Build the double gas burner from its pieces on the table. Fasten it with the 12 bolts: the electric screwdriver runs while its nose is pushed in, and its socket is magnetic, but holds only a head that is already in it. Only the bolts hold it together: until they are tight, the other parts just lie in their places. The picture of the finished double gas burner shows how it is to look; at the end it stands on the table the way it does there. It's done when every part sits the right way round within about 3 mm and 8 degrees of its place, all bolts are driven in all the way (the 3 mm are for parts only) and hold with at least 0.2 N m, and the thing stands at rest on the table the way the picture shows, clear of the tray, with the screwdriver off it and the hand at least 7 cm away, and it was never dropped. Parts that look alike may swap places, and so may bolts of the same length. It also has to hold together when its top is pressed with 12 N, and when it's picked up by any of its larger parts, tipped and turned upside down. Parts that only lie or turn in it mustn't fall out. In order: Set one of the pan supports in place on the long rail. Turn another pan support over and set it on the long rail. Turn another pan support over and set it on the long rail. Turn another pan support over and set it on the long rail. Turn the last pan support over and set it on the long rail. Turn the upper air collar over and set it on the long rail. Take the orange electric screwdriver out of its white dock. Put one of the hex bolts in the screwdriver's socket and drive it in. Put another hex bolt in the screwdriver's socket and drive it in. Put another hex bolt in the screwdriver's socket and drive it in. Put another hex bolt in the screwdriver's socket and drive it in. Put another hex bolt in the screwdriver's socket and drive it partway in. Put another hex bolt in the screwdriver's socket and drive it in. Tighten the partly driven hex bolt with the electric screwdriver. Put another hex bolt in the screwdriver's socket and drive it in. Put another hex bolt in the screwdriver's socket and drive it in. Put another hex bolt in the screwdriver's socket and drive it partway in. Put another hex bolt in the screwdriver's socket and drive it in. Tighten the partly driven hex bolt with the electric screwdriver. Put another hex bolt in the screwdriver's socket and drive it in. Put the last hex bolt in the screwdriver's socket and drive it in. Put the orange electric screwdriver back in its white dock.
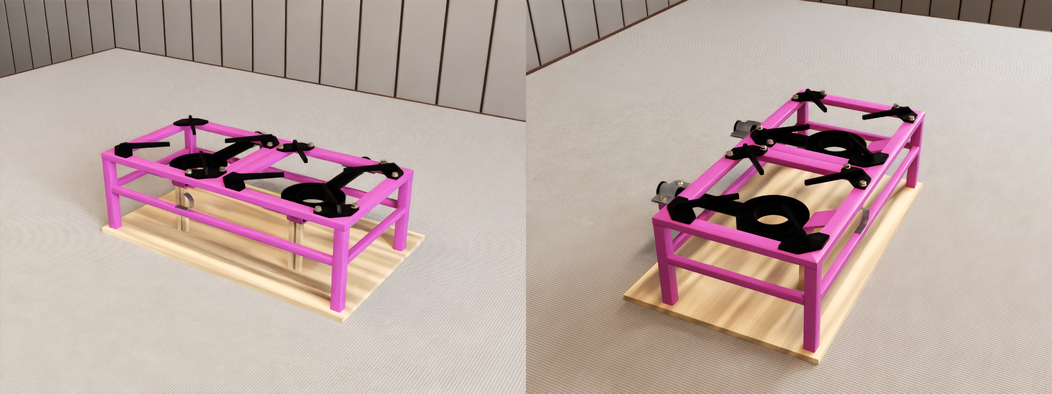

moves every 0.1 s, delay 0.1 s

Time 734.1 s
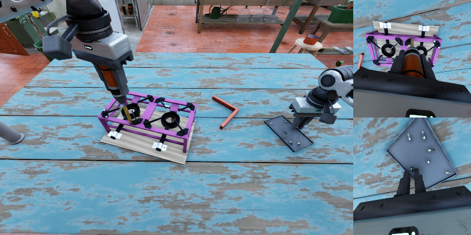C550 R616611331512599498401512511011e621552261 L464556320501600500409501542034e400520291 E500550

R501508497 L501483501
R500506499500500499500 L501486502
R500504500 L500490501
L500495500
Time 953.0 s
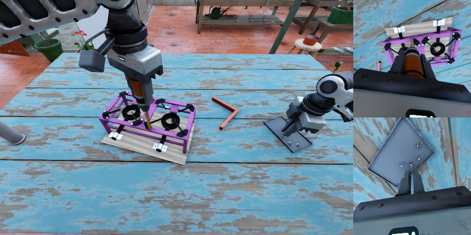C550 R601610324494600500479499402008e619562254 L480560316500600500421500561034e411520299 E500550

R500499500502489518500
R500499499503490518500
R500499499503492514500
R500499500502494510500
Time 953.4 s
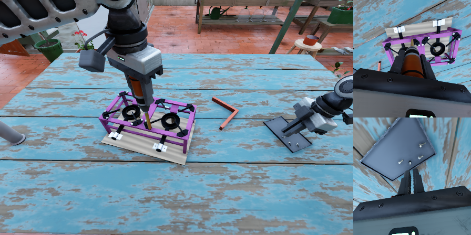C550 R600610323469595500494499400008e620561252 L480560316500600500421500561034e411520299 E500550

hold
R500500500
R500500500500500500500
hold
hold
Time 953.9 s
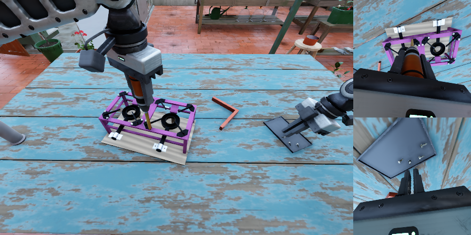C550 R600610323463593500499500400008e620562251 L480560316500600500421500561034e411520299 E500550

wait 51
R500501500 L500503500
R500503500 L500501500
R500506501 L500499500
R500510501 L500495500
R500511501 L500491500
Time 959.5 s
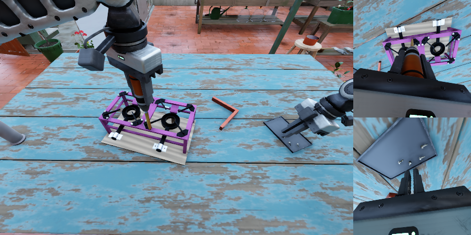C550 R600611324463593500498500400008e620562251 L480560316500600500421500561034e411520299 E500550

R499510500 L500485501
R499507500 L501482501
R500506500 L501484501
R501504500 L501488501
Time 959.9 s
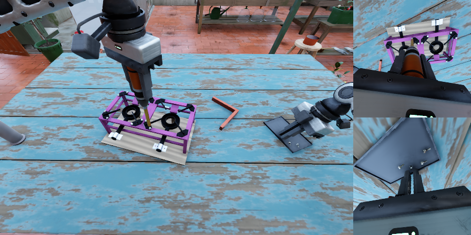C550 R600615324463593500499500400008e619563251 L480555316500600500421500561034e412517299 E500550

hold
R500501500500501500493
L500499500
R500501499
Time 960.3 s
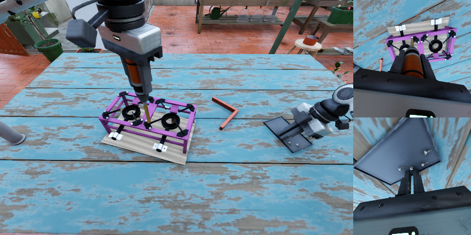C550 R600615324463593501498500400000e619564251 L480552317500600500421500561034e413516299 E500550

hold
hold
hold
hold
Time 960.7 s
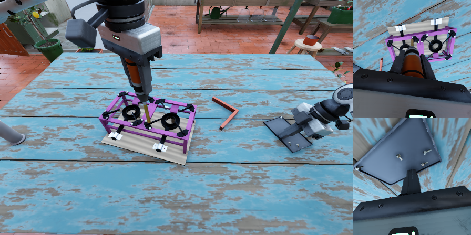C550 R600615324463593501498500400000e619564251 L480552317500600500421500561034e413516299 E500550

hold
hold
Le505521505
hold
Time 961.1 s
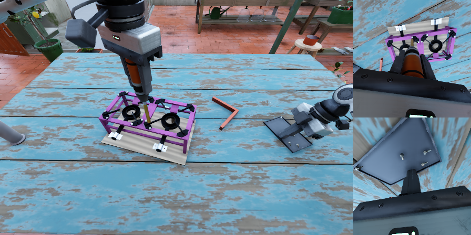C550 R600615324463593501498500400000e619564251 L480552317500600500421500561034e413516299 E500550

hold
hold
R500500500
R500499500
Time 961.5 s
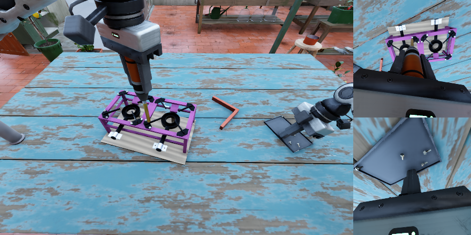C550 R600615324463593501498500400000e619563251 L480551317500600500421500561034e414520300 E500550

R500496500
R500492500
R500489500
R499488500
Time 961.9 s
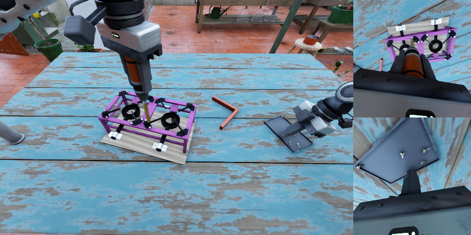C550 R600612324463593501498500400000e619563251 L480551317500600500421500561034e414520300 E500550

R500490500
R500494500
R500497500
hold
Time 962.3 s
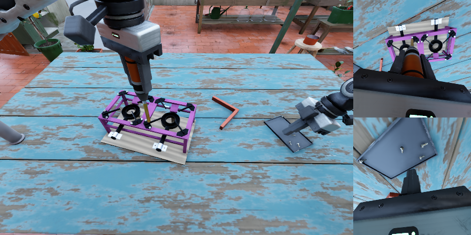C550 R600609324463593501498500400000e620561251 L480551317500600500421500561034e414520300 E500550

hold
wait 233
R500500500500500500514
R502500501500501498509
R505501501499503495500
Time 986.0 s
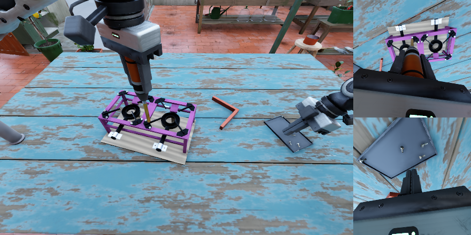C550 R600609324463593501498500400014e620561251 L480551317500600500421500561034e414520300 E500550

R508501502498507490500
R512501503496510485500
R515501504496512483500
R516501504498513482500
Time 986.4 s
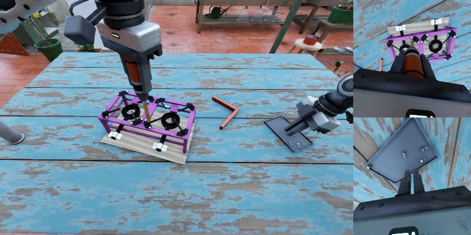C550 R604609324476597500488498401008e620560252 L480551317500600500421500561034e414520300 E500550

R514501503499512484500
R510500502499509489500
R505500501500505494500
hold
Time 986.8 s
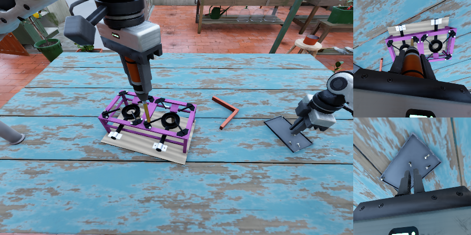C550 R609609326498600500471499404008e620560255 L480551317500600500421500561034e414520300 E500550

R501500500
hold
hold
hold
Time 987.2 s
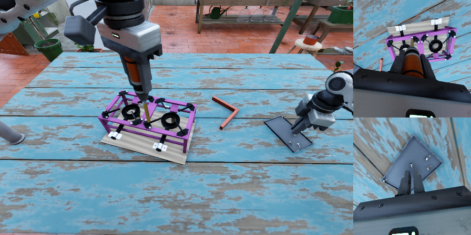C550 R610609326500600500470500405008e620560255 L480551317500600500421500561034e414520300 E500550

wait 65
R500501500
R500504499499499500500
R500507499499498500500
R500509499500498500500
R500510499
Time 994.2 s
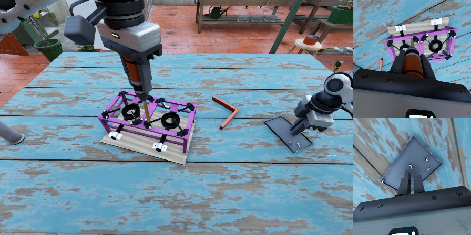C550 R610611326500600500471500404008e620560255 L480551317500600500421500561034e414520300 E500550

R500510500500499500500
R500507501
R499505500
R499503499
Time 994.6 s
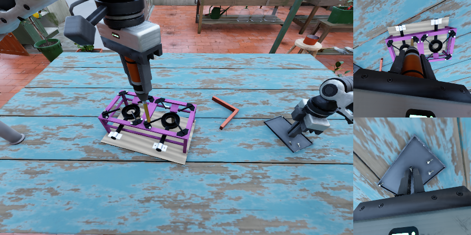C550 R610615326500600500473500404008e619561254 L480551317500600500421500561034e414520300 E500550

hold
R500501500500500500492
hold
hold
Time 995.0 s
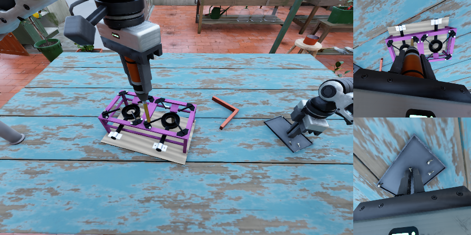C550 R610615326500600500473500404002e619562254 L480551317500600500421500561034e414520300 E500550

hold
hold
hold
hold
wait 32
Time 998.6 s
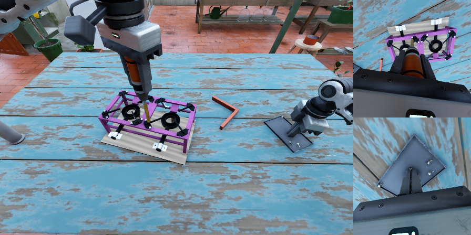C550 R610616326500600500473500404002e619562254 L480551317500600500421500561034e414520300 E500550

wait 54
R500500500 L501499500
R500497500 L506499501500497500500
R499494500500502500500 L512498501500494500500e508491503
R494490499499506503500 L521497502500490500500e514480503
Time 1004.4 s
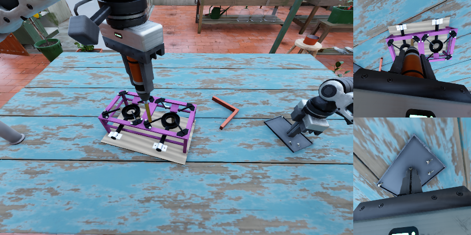C550 R610615326500600500473500404002e619561254 L482551317500600500419500559034e415520301 E500550

R488489498498511506500 L530497502500486500500e522472503
R479490498495518509500 L539497504500482500500e531470504
R471490498493524511500 L546496505501479499500e539475505
R465491498490529513500 L549497505501477499500
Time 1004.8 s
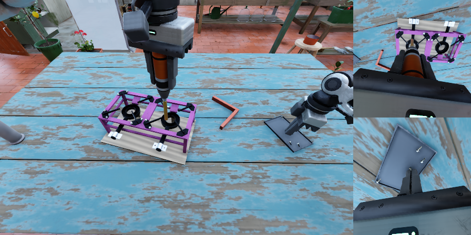C550 R603610325490599496454492412002e618562256 L495550318500600500408500539034e424510302 E500550

R462494497487531514500e492507510 L549498504500477500500
R461494498485532514500e494503510 L546499504500479500500
R461494498484531513500e495502509 L541500504500481499500
R460494497481530512500e494503508 L533502504500484499500
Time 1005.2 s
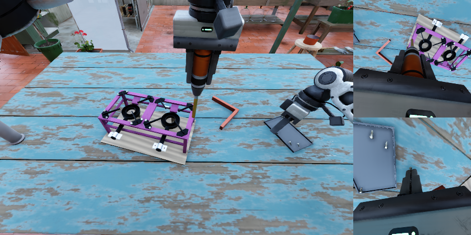C550 R587608324467594487424466445002e615565260 L516550320500600500400500508034e444505304 E500550

R461493497479530511500 L524503503500488500500
R460492497478529511500 L514504501501494500500
R460492496477527511500 L506503500501497499500
R460492496475526510500e492506505 L502501500500499499500
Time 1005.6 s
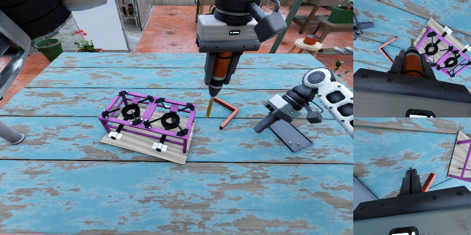C550 R570605323445581479418443494002e611568263 L525551321500600500400500493034e455506303 E500550

R461492496472525509500
R462491497471523508500
R463491498470521508500
R463490498469519507500
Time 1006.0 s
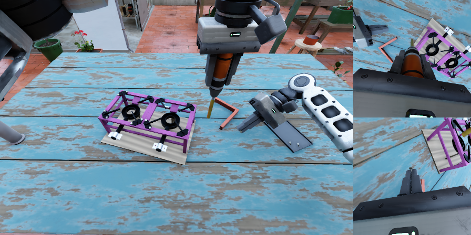C550 R553601321427563472433442546002e607572265 L525552321501600500400501492034e455506303 E500550

R463490498468518507500
R463491498467516507500
R464493498466514506500
R467493499469511505500e486509504
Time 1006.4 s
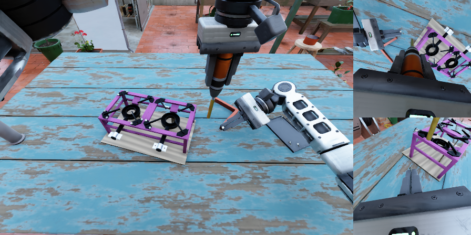C550 R537597321414540468454468583002e600577268 L525552321501600500400501492034e455506303 E500550

R472493499473508504500
R480494500480505503500
R487497499487503502500
R494499500
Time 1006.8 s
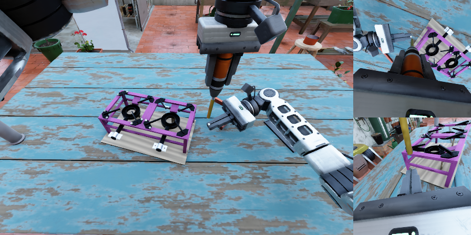C550 R526595320409523465464498593002e594581269 L525552321501600500400501492034e455506303 E500550

hold
hold
R500500500500500500500
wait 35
L500502499
L500509498
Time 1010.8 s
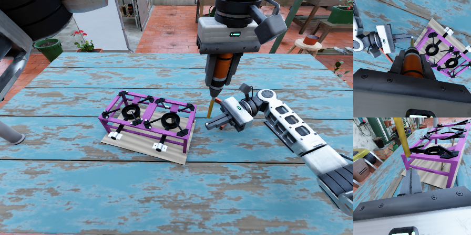C550 R525595320409522466465501594002e593581269 L525552321501600500400501492034e455506303 E500550

L499514498
L500513499
L500510499
R501499500 L500507499
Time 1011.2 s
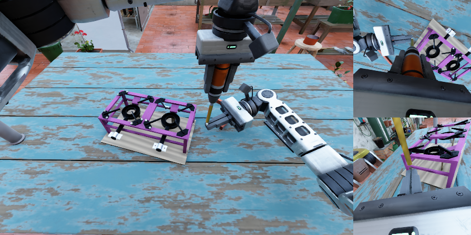C550 R525595320409522466465501594002e593581269 L525557321501600500400501492034e454509304 E500550

L500505500500502500500
R500499500 L500502500500505500500
L500502500500508501500
L500501500500511500500
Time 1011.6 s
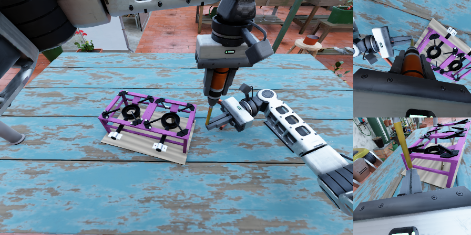C550 R525595320409522466465501594002e593581269 L525559320501600500400501497034e454510305 E500550

L500501500500512500500
L500501500500512500500
L500501499500512500500
L500501499500513500500
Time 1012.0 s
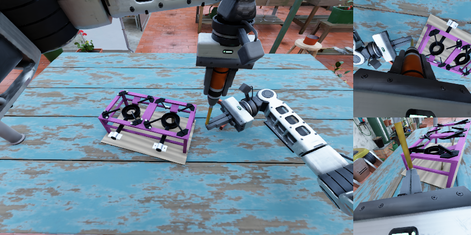C550 R525595320409522466465501594001e593581269 L525559321501600500401501514034e454511305 E500550

L500501499500513500500
L500502500500512500500
L500502500500510501500
L500501500500506501500
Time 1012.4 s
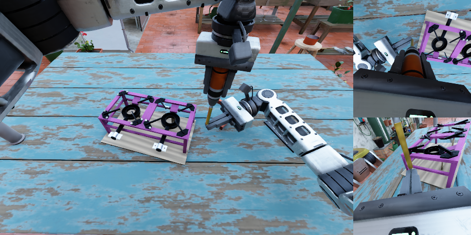C550 R525595320409522466465501594002e593581269 L525559321501600500405501532034e454511305 E500550

hold
hold
L500501500500500500500
Le503533505
hold
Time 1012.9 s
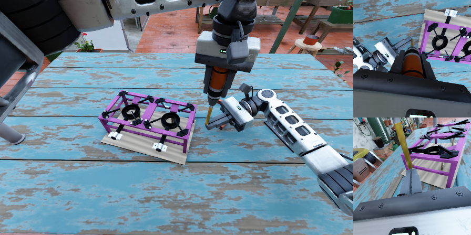C550 R525595320409522466465501594002e593581269 L525559321500600500407500535034e455512305 E500550

L499502500
hold
hold
hold
